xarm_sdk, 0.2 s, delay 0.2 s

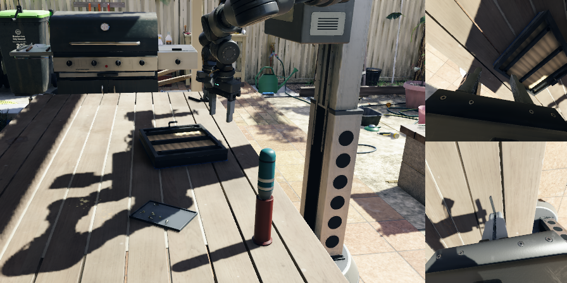R 297 -495 67, 11 1 -99, -99 -7 -11, 3. L 390 198 180, 0 -14 -99, 56 -82 12, 62. Base. Camera 688 1414 543, -21 -92 -34, -98 21 2
right.set_servo_cartesian([296.8, -495.3, 67.1, -173.5, 0.4, -85.9])
right.set_gripper_position(23)
left.set_servo_cartesian([390.4, 198.1, 180.4, 173.2, 4.6, 33.8])
left.set_gripper_position(482)
base.move(0.0, 0.0, 0.0)

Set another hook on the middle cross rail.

right.set_servo_cartesian([341.3, -402.0, 97.9, -152.3, -2.9, -74.7])
right.set_gripper_position(9)
left.set_servo_cartesian([412.1, 105.6, 180.6, 169.6, 14.7, 54.9])
